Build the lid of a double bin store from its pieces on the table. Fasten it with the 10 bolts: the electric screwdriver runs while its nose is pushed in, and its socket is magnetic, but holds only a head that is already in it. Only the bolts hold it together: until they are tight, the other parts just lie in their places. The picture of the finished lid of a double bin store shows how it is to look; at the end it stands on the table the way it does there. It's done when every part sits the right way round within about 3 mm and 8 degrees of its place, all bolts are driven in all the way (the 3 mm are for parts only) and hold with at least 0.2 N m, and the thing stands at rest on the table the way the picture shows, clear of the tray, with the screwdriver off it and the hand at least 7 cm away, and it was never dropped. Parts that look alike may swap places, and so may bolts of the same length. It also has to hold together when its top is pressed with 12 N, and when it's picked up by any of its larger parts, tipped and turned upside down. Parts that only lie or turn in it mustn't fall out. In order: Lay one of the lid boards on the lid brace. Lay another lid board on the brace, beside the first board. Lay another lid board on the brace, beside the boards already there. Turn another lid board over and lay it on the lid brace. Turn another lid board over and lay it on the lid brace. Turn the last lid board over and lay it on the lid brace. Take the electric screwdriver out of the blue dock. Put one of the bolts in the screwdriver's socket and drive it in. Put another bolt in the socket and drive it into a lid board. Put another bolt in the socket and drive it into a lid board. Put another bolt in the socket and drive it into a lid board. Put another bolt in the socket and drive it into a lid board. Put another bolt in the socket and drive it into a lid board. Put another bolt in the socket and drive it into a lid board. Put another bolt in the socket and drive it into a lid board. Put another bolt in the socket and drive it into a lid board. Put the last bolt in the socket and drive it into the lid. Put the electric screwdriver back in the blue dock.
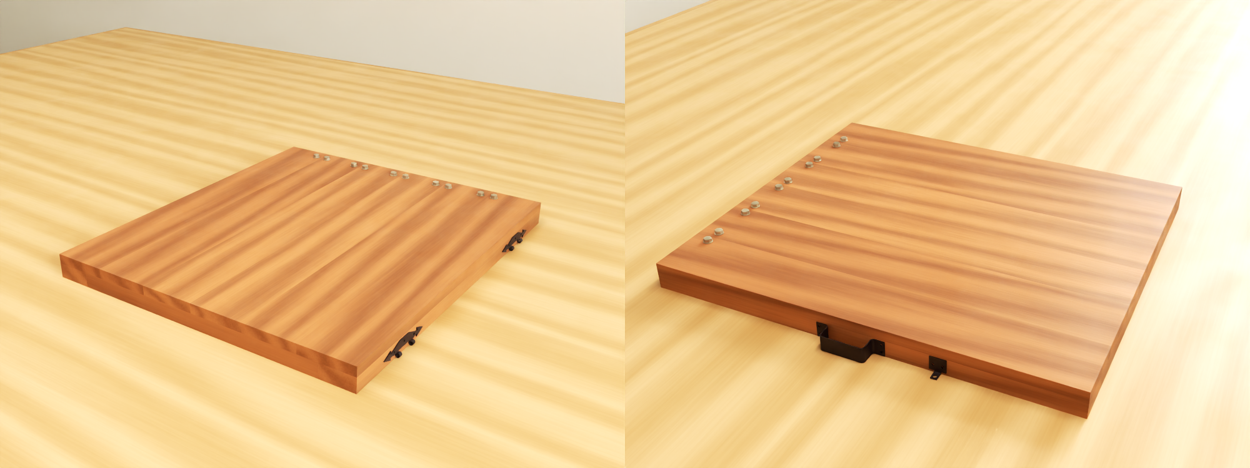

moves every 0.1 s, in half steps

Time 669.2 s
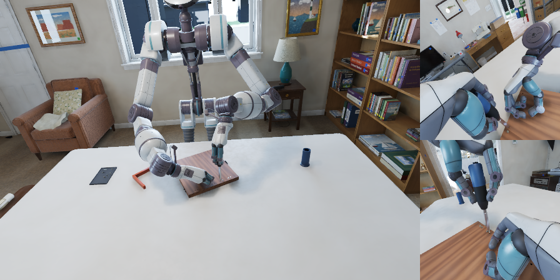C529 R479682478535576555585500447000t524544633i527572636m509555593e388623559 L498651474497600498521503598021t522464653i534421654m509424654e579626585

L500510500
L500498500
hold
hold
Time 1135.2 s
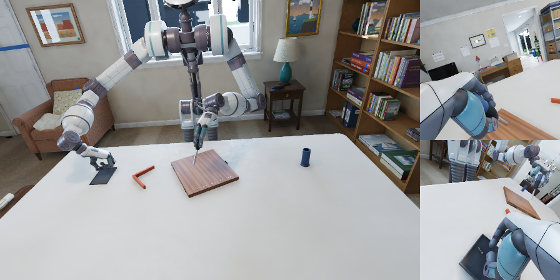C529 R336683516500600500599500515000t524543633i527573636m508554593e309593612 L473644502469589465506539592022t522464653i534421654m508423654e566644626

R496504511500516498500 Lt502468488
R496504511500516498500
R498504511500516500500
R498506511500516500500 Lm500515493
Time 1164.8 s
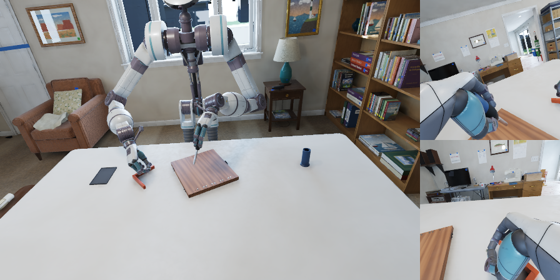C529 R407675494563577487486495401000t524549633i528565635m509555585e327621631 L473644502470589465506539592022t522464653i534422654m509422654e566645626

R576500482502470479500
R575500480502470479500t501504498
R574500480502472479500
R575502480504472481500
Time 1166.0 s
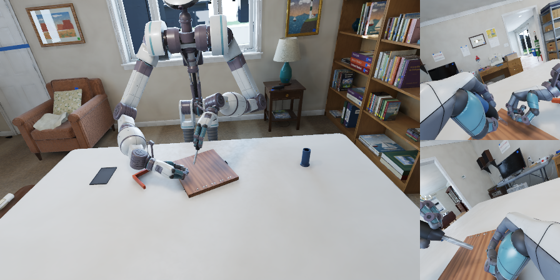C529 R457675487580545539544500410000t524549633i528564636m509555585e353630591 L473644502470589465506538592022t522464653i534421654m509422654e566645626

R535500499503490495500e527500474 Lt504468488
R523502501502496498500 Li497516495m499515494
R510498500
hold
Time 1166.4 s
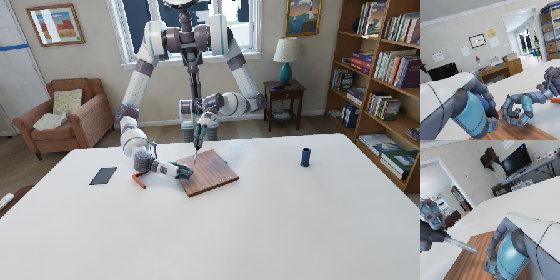C529 R461675488580543542547500412000t524549633i528564636m509555585e358631587 L473644502470589465506538592022t523463653i535421654m509422654e566645626

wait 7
Lt503468488
hold
hold
hold
hold
Lt502468488
hold
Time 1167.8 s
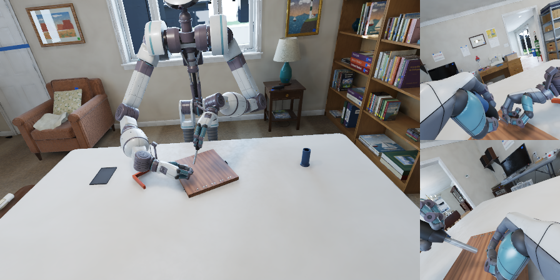C529 R461675488580543542547500411000t524549633i528564636m509555585e357631587 L473644502470589465506538592022t523463653i535421654m509422655e566645626

hold
hold
hold
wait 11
R500498502
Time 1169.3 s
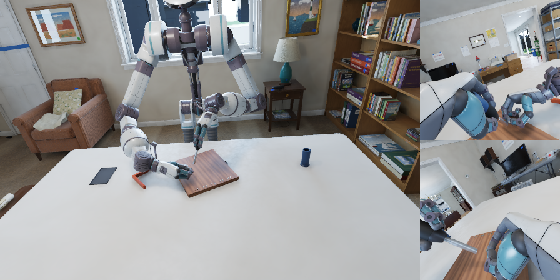C529 R461675488580543542547500411000t524549633i528564636m509555585e357631587 L473644502470589465506538592021t522463653i535421654m509422655e566645626

R503498505502500500500
R506496509
R508494510504500499500
R509494512
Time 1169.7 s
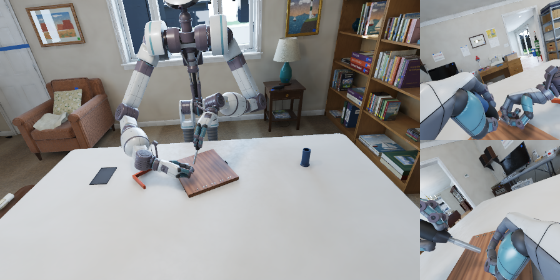C529 R462674489580542543546502411000t524549633i528564636m509555585e357630588 L473644502470589465506539592021t522463653i535421654m509422655e566645626

R508496510502500500500
R506496509502500500500t501504498
R506494507502500500500
R503494505
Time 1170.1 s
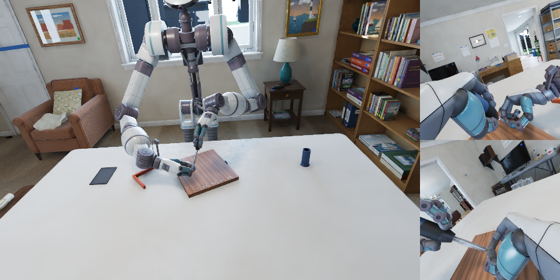C529 R464673491580541543547503412000t524549633i528564636m509555585e356631589 L473644502470589465506538592021t522463653i535421654m509422655e566645626

hold
Li497516494
R500500500
R502498500
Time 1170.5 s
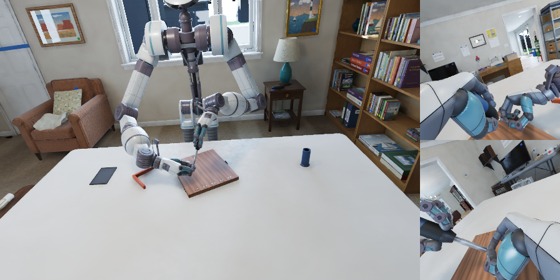C529 R464672491580541543546503411000t524549633i528564636m509555585e356630589 L473644502470589465506538592021t522463653i534421654m509422655e566645626

R502496502
R502494502
R502494502 Lt504469489
R502494502
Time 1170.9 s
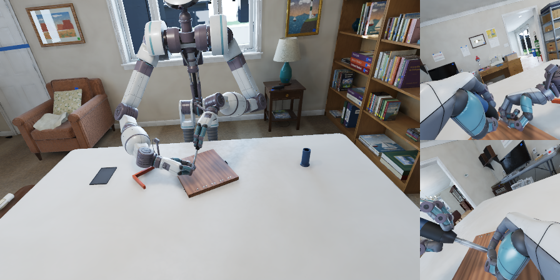C529 R464671492580541543546503411000t524550633i528565636m509555585e356630589 L474644502470589465506539592021t522463653i534421654m509422655e566645626

R500494502
R503492503
R505488505
R505488505
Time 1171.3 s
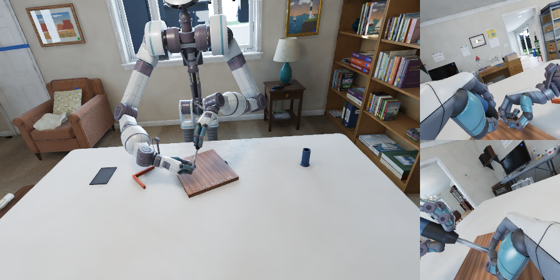C529 R465670492580541543546503411000t522550633i528565636m509555585e355630589 L474643502470589465506539592021t522463653i534421654m509422655e566644626

R503490503
R502496502
R502504498
R499510496i501496498
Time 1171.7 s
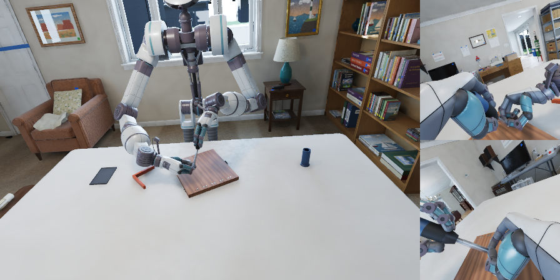C529 R465671492580541543546503411000t524551632i527566637m509555585e355630589 L474644502470589465506538592021t522463653i534421654m509422654e566644626

R497510497t501501500i501495497
R498506498
hold
R500502500t501503499i501495497m500500499
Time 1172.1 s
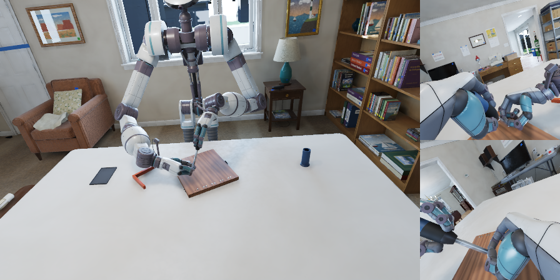C529 R464672491580541543546503411000t524551632i528564636m509555585e356630589 L473644502470589465506538592021t522463653i534421654m509422655e566645626

Rm500500497
Rt501504498i501495497
Rt500502499i500497498
hold
R498504498m500500501
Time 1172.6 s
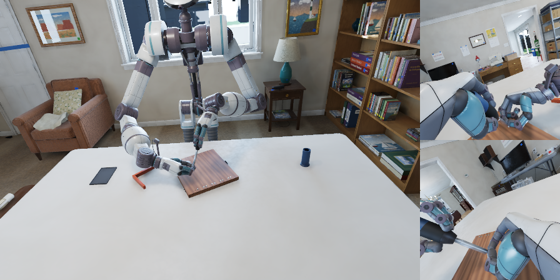C529 R464672491580541543546503411000t524551632i528564635m509555582e356631589 L473644502470589465506538592021t522463653i534421654m509422655e566645626

R497510497i501497498m500500502
R492512493
R488508492
R483502489t500503499
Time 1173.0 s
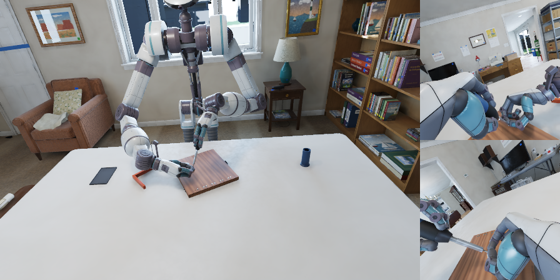C529 R462674490580541543546503411000t524551632i528564635m509555584e357631589 L473644502470589465506538592021t522463653i534421654m509422655e566645626

R481500490m500500499
R486498493t500504499 Lt503469489
R495498497i501496498m500500498
Ri500496498m500500498 Lm499516493
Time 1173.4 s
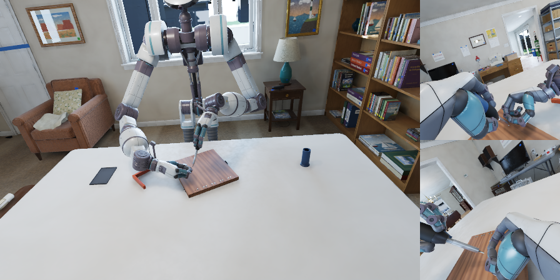C529 R460674488580541543546503411000t524551633i529564635m509555582e356630588 L473644502470589465506538592021t522464653i534421654m509422655e566645626

Rt501503499i500497498
Rt501502499
Rm500500501
Rt501503499
hold
hold
Rm500500499
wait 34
Li497515495
hold
hold
hold
hold
hold
hold
hold
hold
hold
hold
Lt502469489
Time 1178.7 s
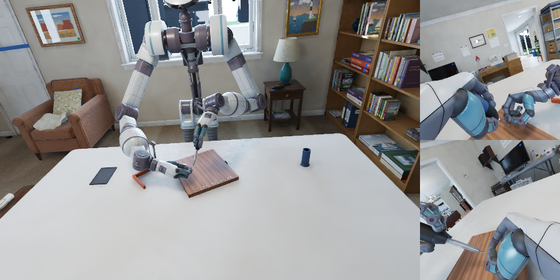C529 R460674488580541543546503411000t524551633i528564635m509555581e356630588 L473644502470589465506538592022t522464653i534421654m510422655e566645626

hold
hold
hold
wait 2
Lm498516492
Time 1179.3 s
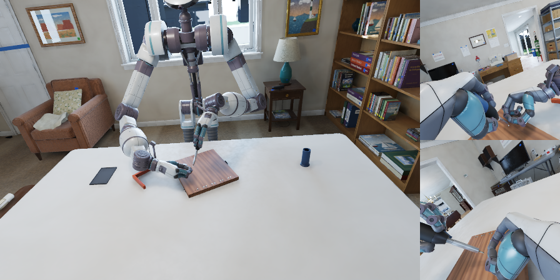C529 R460674488580541543546503411000t524551633i528564635m509555581e356630588 L473644502470589465506538592022t522464653i534421654m510422655e566645626

hold
hold
hold
Lm500515493
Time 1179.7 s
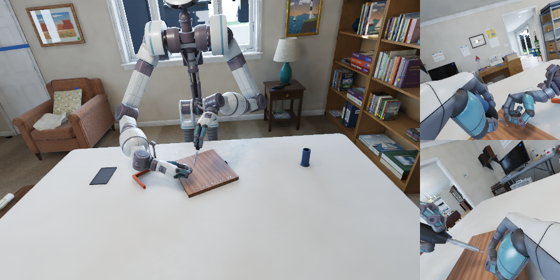C529 R460674488580541543546503411000t524551633i528564635m509555581e356630588 L473644502470589465506538592021t522464653i534421654m508423654e566645626

hold
hold
hold
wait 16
Lt502468488
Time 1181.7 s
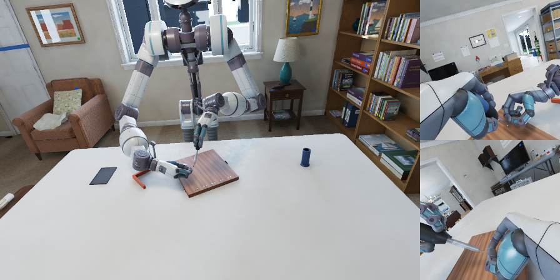C529 R460674488580541543546503411000t524551633i528564635m509555581e356630588 L473644502470589465506538592021t522464653i534421654m509422654e566645626

hold
hold
hold
hold
hold
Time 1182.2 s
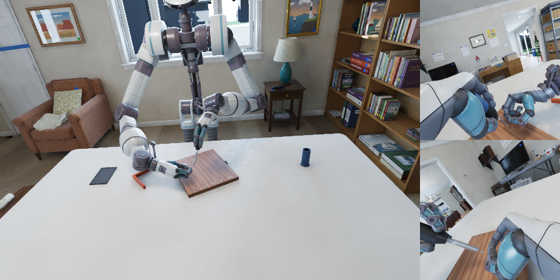C529 R460674488580541543546503411000t524551633i528564635m509555581e356630588 L473644502470589465506538592021t521464653i534421654m509422654e566645626

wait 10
Lt503469489
hold
hold
hold
Li497516495
hold
hold
hold
hold
hold
hold
Lt504468488
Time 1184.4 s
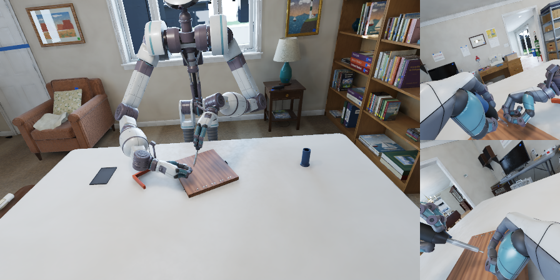C529 R460674488580541543546503411000t524551633i528564635m509555581e356630588 L473644502470589465506538592021t521464653i534421654m509422654e566645626

hold
hold
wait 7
Lm499515494
hold
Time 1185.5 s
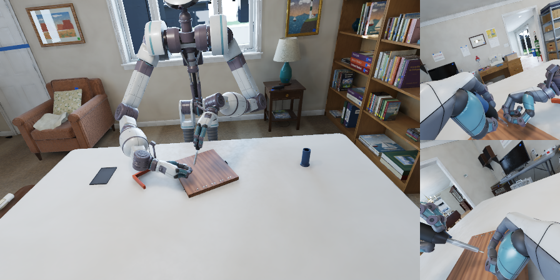C529 R460674488580541543546503411000t524551633i528564635m509555581e356630588 L473644502470589465506538592021t521463653i534421654m508422654e566645626

hold
hold
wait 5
Lt503469488
hold
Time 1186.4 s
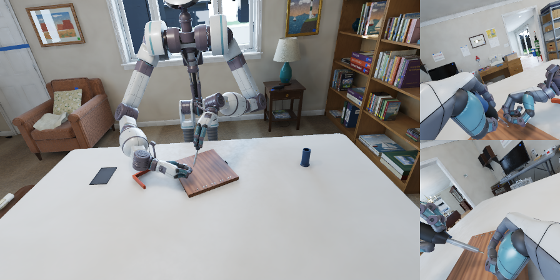C529 R460674488580541543546503411000t524551633i528564635m509555581e356630588 L473644502470589465506538592021t521463653i534421654m508422654e566645626

hold
Lt503469489
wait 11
Li497517494
Lt502469489
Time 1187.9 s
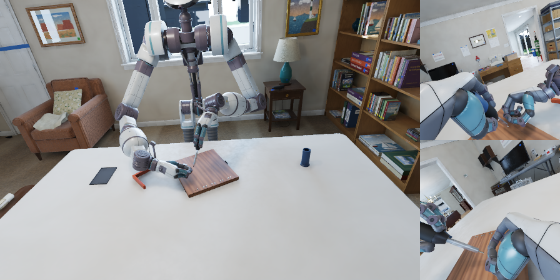C529 R460674488580541543546503411000t524551633i528564635m509555581e356630588 L473644502470589465506538592021t521463653i533421654m508422654e566645626

hold
Lm500515493
hold
hold
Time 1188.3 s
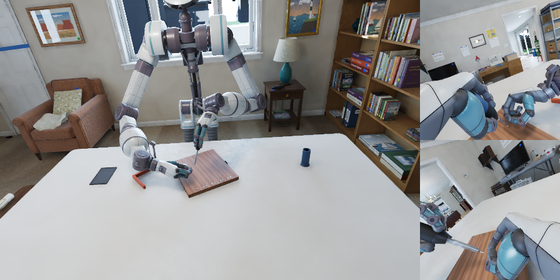C529 R460674488580541543546503411000t524551633i528564635m509555581e356630588 L473644502470589465506538592022t520464653i533421654m508422654e566645626

hold
hold
hold
hold
hold
hold
hold
hold
hold
Lt504468488
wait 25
L500498500
R495500497500502500500t501500499i500500498m500500503 L501494494
R487500495500504502500t500495500i499505499m500500505 L501490485502500498500
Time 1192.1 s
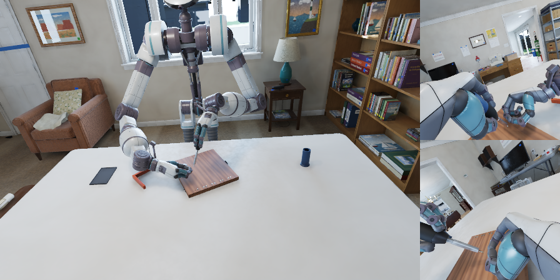C529 R460674488580541543546503411000t524551632i528565635m509555582e356630588 L473644502470589465506539592022t521464653i533421654m508422654e566645625

R476500491498508502500t500493501i499508500m500500505 L498486470507502494500
R462500486497512505500m500497506e470490514 L494484452512504489500
R445504481496520509500t500496501m500498505 L489484431515504485500
R434502477496526509500m500499504 L484488413519504482500
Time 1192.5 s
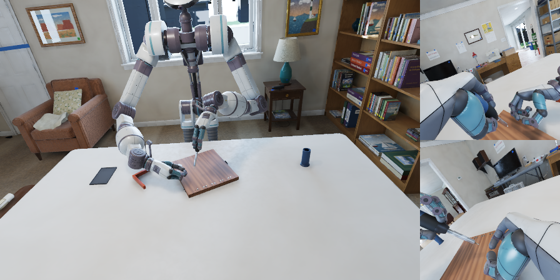C529 R452674485582545534537503407000t524545633i527572635m509552589e350628591 L473641492476593472510531595022t521464653i533421654m508422654e564643609

R428500476496528511500m500501502 L478496405522506479500
R429502474495530513500m500501502 L477502403524506477500
R442504477497532513500m500501502e452470522 L479512408522506479500
R460508484499530513500 L481518420519504482500
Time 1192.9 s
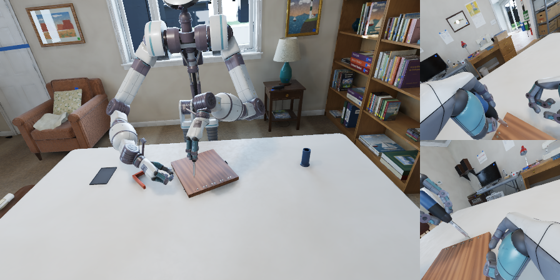C529 R437675479583553514515503401000t524543633i527573635m509553592e340624597 L469643472490599490518512598021t521464653i533421654m508422654e553636580

R484504493497526513500m500501501 L486518444514504487500
R507508503498524511500 L490516463508502490500
R520504508498522509500 L495514477505502493500
R533500513500520508500 L497508484
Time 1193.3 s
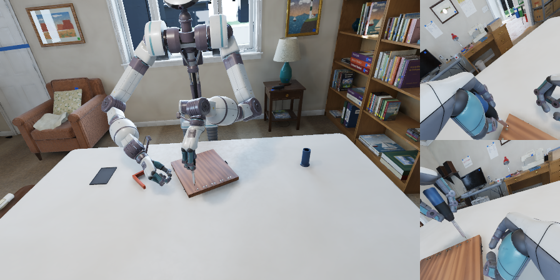C529 R437676477580560499497502400000t524543633i527573635m509554593e335620600 L467647462499600499521502598021t521463653i533421654m508422654e547632569

R542502516500518508500 L498506492502500500500
R544506515500520510500 L499506496
R555506519501524512500 L500502498
R569506524501528512500
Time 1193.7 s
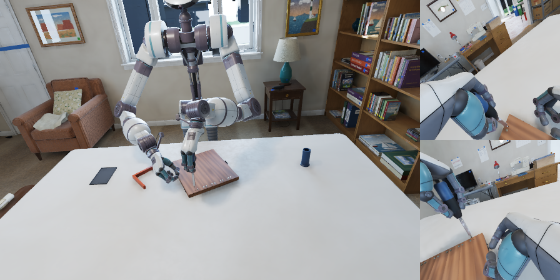C529 R446677480575565487482501402000t524543633i527573635m509554593e350635611 L466649461499600500521500598021t521463653i533421654m508422654e546632568

R578508529503532514500
R580510532503532516500
R578510531505532513500e661558564
R575512527505530513500e627536541
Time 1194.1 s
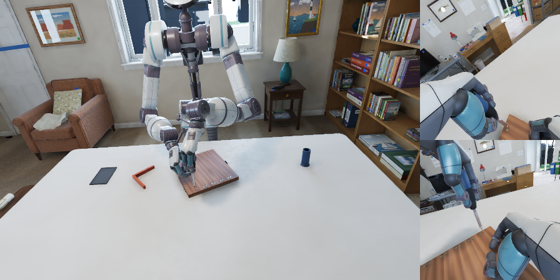C529 R462679486564572473461501408000t524543633i527573635m509554593e383651626 L466649461499600500521501598021t521463653i533421654m508422654e546632568

R564512523504524511500e584518519
R551512520504518509500e550508504
R534512515503512505500e524504497
R521510510501506504500e507502492
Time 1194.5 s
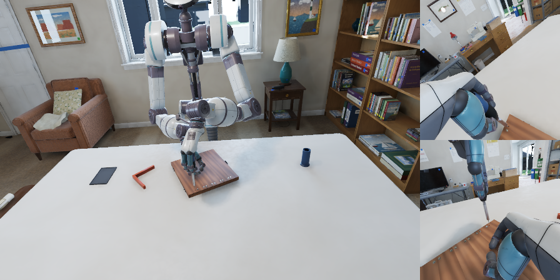C529 R473681490556576466448500415000t524543633i527573635m509554593e395654628 L466649461499600500521501598021t521463653i533421654m508422654e546632568

R509506504500502502500
Lt504469489
hold
hold
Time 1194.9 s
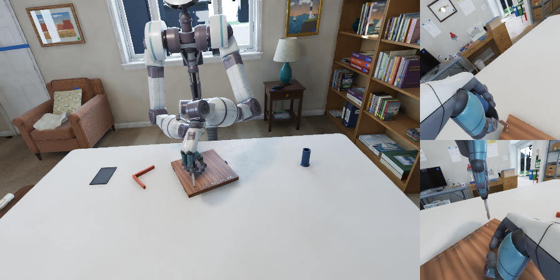C529 R474682490555576466447500415000t524543633i527573635m509554593e395654628 L466649461499600500521501598022t521464653i533421654m508422654e546632568

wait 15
Lt503469489
hold
hold
hold
hold
hold
hold
hold
hold
hold
hold
hold
hold
hold
hold
Lm500515494
hold
hold
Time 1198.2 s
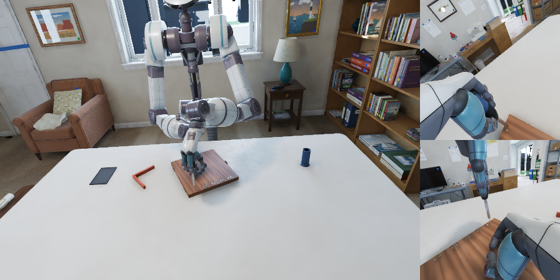C529 R474682490555576466447500415000t524543633i527573635m509554593e395654628 L466649461499600500521501598022t521464653i533421654m509422654e546632568

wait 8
L500500500
L501502496
L501506494
L501508494
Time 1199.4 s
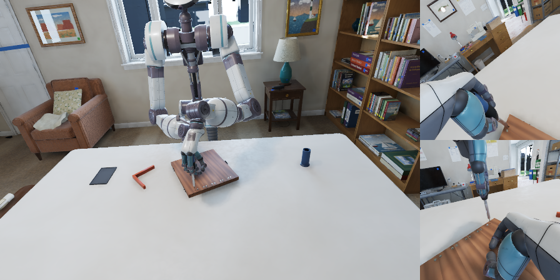C529 R474682490555576466447500415000t524543633i527573635m509554593e395654628 L466650460499600500521501598022t521464653i533421654m509422654e546632568

L501508496
L502508500e506496499
L500508500
L500508500
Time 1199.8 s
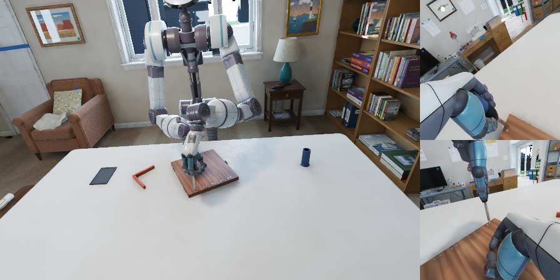C529 R474682490555576466447500415000t524543633i527573635m509554593e395654628 L467652460499600500521501598022t521464653i533421654m509422654e546631568

L498512502
L500498500
L500498500
hold
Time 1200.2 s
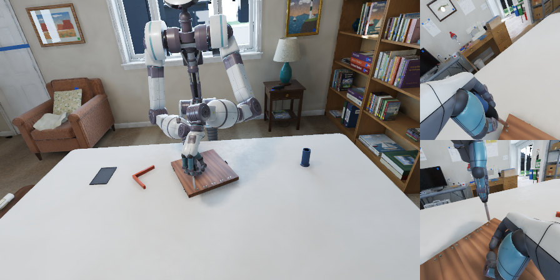C529 R474682491555577466447500415000t524543633i527573635m509554593e395654628 L467652460499600500521501598022t521464653i533421654m509422654e546632568

hold
hold
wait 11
L500496502
hold
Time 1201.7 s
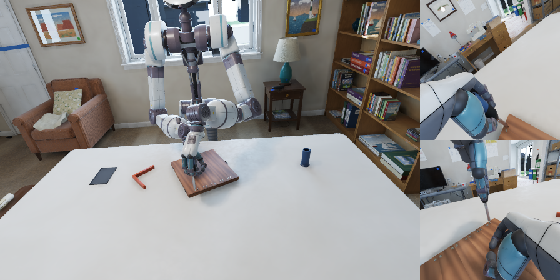C529 R474682490555576466447500415000t524543633i527573635m509554593e395654628 L467652460499600500521501598022t521464653i533421654m509422654e546632568

hold
hold
L500502500
L500506500
L498508500
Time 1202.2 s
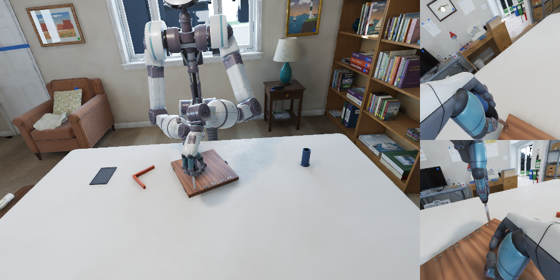C529 R474682490555576466447500415000t524543633i527573635m509554593e395654628 L467652460499600499521501598022t521464653i533421654m509422654e546632568

L500498500
hold
hold
hold
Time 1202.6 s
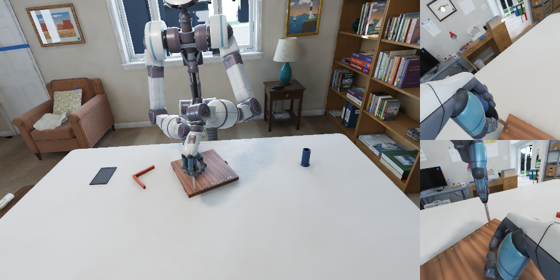C529 R474682490555576466447500415000t524543633i527573635m509554593e395654628 L467652460499600500521501598022t521464653i533421654m509422654e546632568

hold
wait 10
L498498502
L498496502
hold
